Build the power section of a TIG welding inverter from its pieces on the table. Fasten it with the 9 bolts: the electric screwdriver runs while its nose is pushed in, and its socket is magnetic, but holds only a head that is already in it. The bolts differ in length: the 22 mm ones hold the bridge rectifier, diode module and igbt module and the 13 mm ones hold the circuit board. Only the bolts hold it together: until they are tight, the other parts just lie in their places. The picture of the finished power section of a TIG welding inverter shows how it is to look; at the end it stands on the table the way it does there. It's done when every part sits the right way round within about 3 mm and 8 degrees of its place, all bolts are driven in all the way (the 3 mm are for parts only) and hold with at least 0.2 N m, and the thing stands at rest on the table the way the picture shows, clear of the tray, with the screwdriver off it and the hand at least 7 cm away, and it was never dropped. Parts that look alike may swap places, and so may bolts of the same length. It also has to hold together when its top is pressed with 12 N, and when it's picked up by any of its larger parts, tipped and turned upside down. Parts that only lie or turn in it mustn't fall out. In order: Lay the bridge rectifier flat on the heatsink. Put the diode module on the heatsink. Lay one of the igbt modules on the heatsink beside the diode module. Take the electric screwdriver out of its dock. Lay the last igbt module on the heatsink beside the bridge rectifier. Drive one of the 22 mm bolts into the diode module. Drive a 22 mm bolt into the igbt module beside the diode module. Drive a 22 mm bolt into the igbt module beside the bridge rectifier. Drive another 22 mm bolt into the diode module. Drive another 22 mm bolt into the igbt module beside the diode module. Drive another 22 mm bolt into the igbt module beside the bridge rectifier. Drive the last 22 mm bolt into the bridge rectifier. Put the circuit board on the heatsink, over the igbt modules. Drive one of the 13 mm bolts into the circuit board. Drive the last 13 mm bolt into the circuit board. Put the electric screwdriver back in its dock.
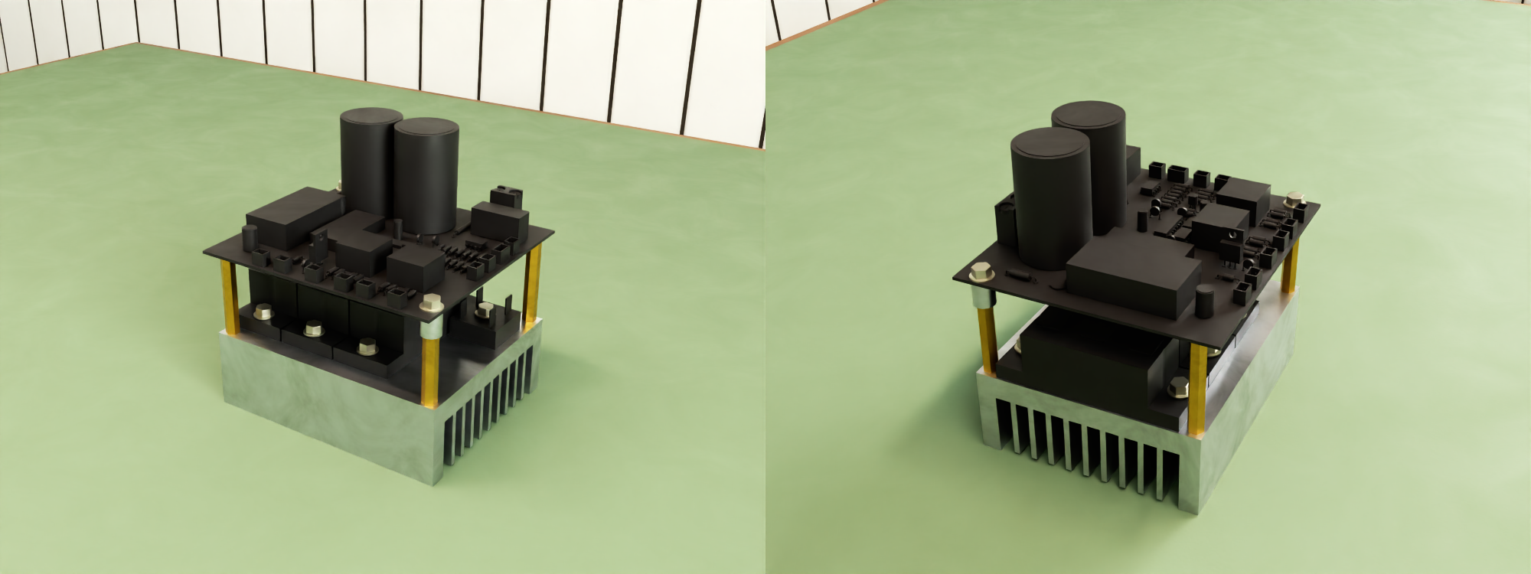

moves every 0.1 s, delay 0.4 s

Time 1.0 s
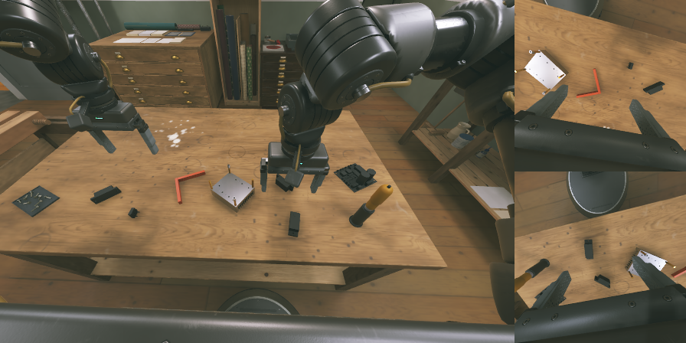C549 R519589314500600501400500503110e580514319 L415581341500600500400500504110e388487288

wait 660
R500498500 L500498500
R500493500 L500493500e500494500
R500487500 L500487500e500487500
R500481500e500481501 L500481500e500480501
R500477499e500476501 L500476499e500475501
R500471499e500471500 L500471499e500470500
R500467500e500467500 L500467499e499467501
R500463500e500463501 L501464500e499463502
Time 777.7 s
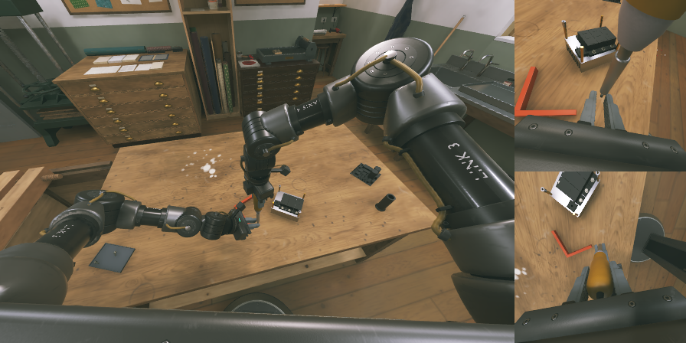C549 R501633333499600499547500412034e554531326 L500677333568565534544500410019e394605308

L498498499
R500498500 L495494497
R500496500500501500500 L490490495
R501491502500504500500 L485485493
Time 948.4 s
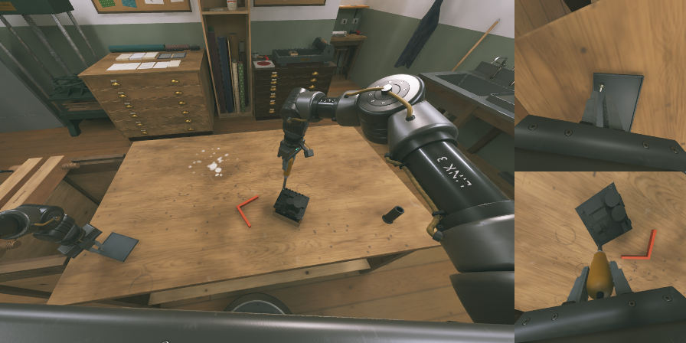C549 R533638379499600501431500428034e565545329 L331696312500600500542500591011e351580274

L500506500
L499506500
L500506500
L500505500
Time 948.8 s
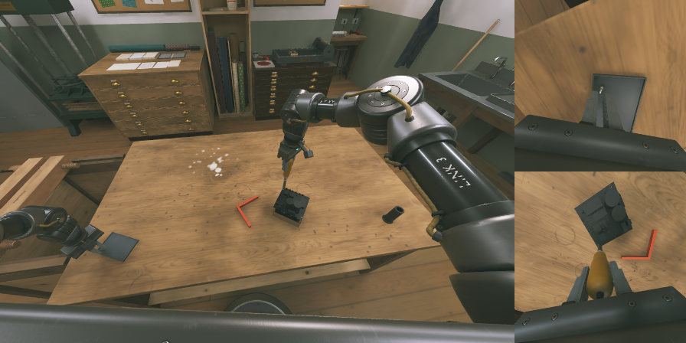C549 R533639379499600501431500428034e565545329 L332698312500600500541500591011e352582275

L500503499
hold
hold
hold
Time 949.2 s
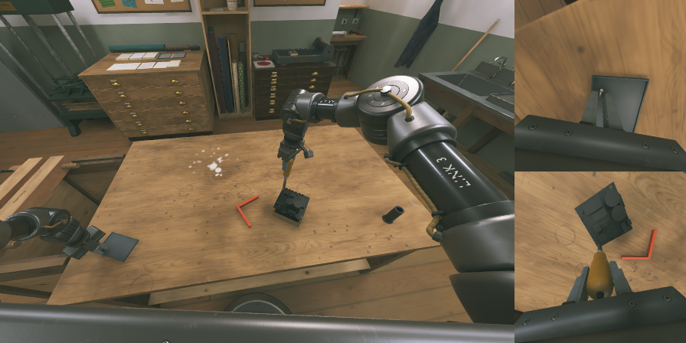C549 R533639379499600501431500428034e565545329 L332701313500600500541500591011e353584277

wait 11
L500500500
hold
R500500500
R500501500 L500500499500500500489
R500504499
R500505499 L500500500
R500504499
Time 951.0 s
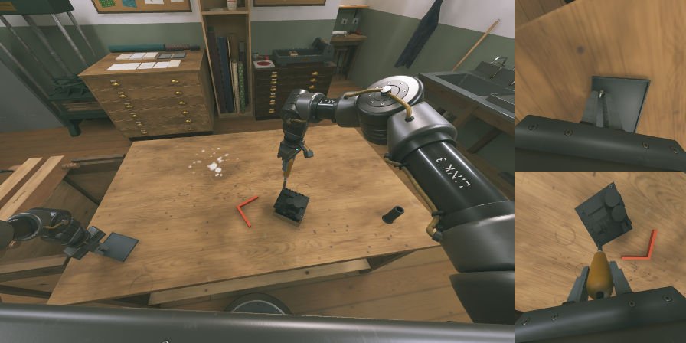C549 R533639379499600501431500428034e565545329 L331701313500600500541500591011e354585277

R499505499
hold
L500500501
R500503499 L500500503
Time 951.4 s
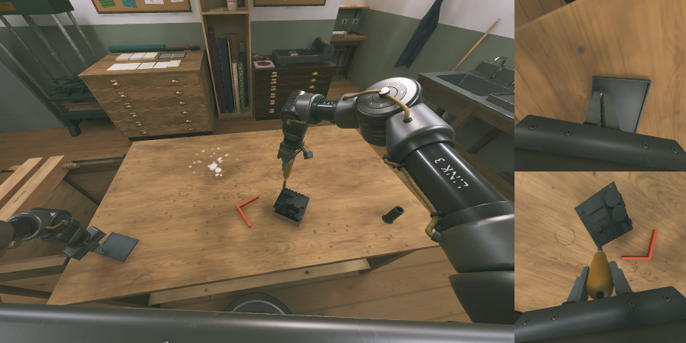C549 R533640379500600501431501428034e564546329 L331702313500600500541500591004e354585277

L500500505
R501504499 L500500507
L500500506
R502504499 L500500504
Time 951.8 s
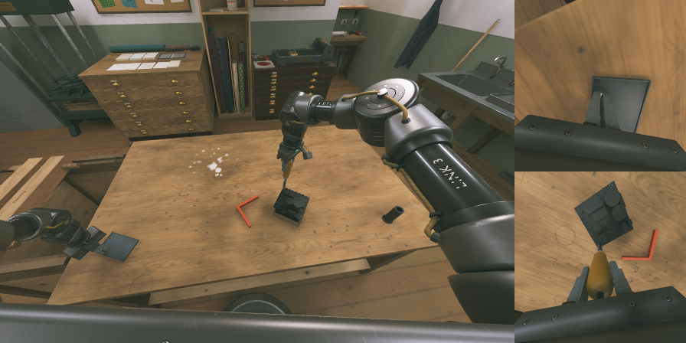C549 R533640379500600501431501428034e564547330 L331702313500600500541500591004e354585277

R501504500 L500500502500500500514
L500500501500500500505
L500500500
R500503500
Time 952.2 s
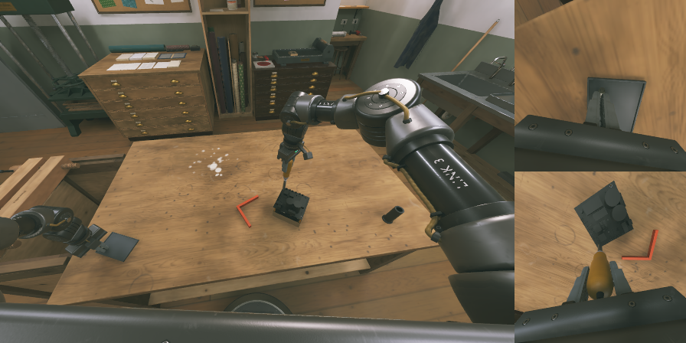C549 R533640379500600502431501428034e565547330 L331702315500600500541500591004e355586279

L500500500
R500504500 L500501500
L500502500
R500504500 L501502500
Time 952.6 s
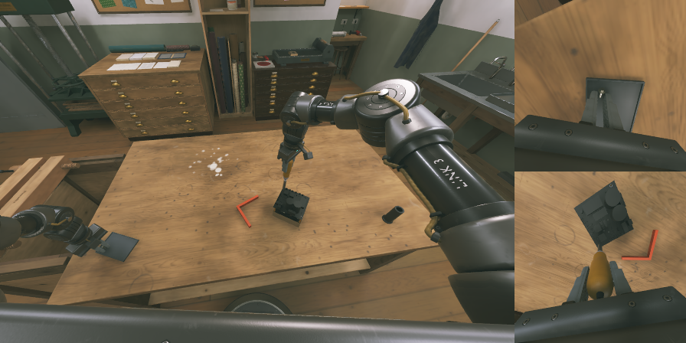C549 R534640379499600501431501428034e565547330 L331702315500600500541500591008e355586280

R500504500 L501502500
L501502500
R501504500 L500502500
hold
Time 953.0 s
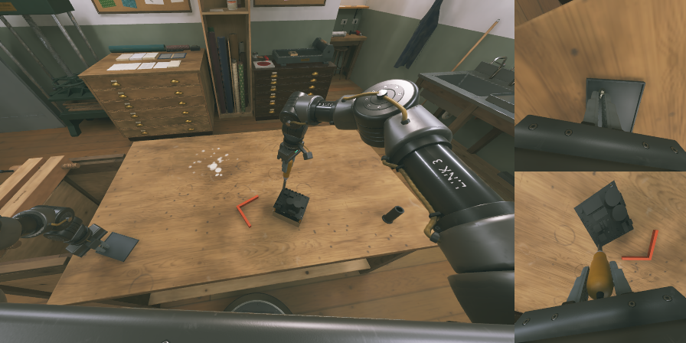C549 R533641380500600501431501428034e564547330 L331702315500600500541500591008e355586280

R500504500 L500502500500500500492
hold
hold
hold
